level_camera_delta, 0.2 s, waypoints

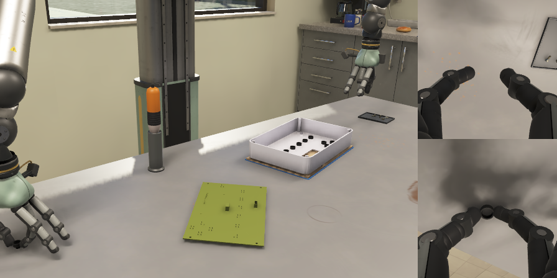R -382 494 734, 2 100 0, 99 -2 -16, 13, tips 0 -16 145, 23 92 138, 0 14 147, -23 93 137. L 551 371 1479, 0 100 0, 66 0 75, 29, tips 0 24 145, 23 -103 129, 0 -22 146, -23 -102 129. Base. Camera 514, 0 35 94, 100 -1 0

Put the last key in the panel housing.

R500496500500500501487t500504499i500500500m500495498r500499501 L499500500500500500501t500500500i500501500m500500500r500500500 B500500500
